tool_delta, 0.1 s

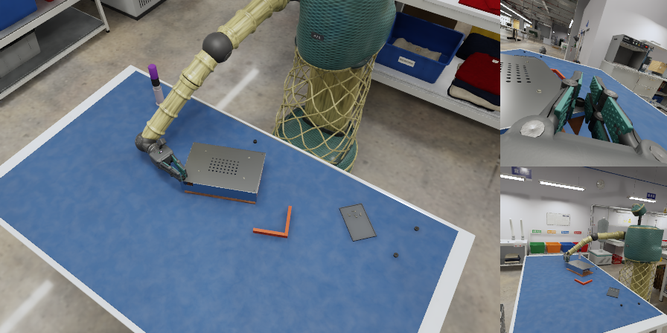R -279 1251 885, 70 -3 -71, -71 0 -70, 16. Base. Camera 2132, -1 81 59, 100 1 0

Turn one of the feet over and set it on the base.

R497500500500500500493 B500500500
